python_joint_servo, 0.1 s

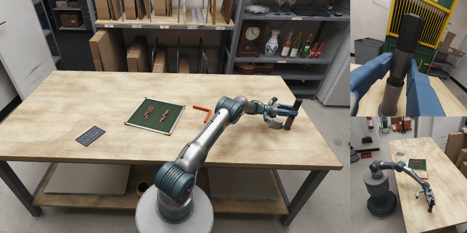R joints 39 65 59 -107 67 -52, 554 -693 133, -17 -99 1, -99 17 0, 33. Torso joints 11. Base. Camera -470 -7 926, 77 1 -63, 3 -100 1
arm.servo_j([0.672, 1.139, 1.024, -1.871, 1.163, -0.904])
arm.gripper.move(0.033)
torso.move(0.011)
base.move(0.000, 0.000, 0.000)

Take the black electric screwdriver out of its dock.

arm.servo_j([0.670, 1.114, 1.038, -1.865, 1.161, -0.918])
arm.gripper.move(0.001)
